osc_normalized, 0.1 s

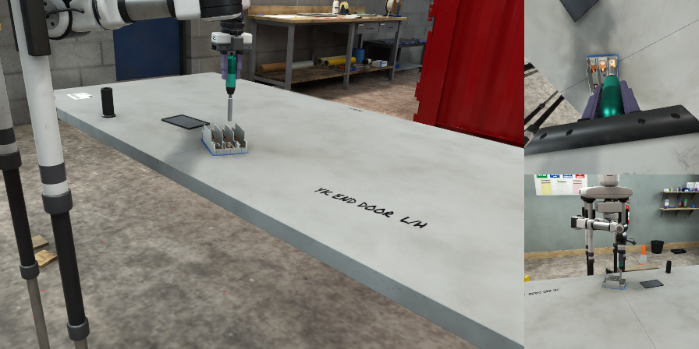R 703 -36 963, -1 1 -100, 97 -26 -1, 30. Base. Camera -193 -1081 1210, 65 65 -38, 72 -70 4

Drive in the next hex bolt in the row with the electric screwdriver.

[0.000, 0.000, 0.000, 0.000, 0.000, 0.000, 0.99, 0.000, 0.000, 0.000]
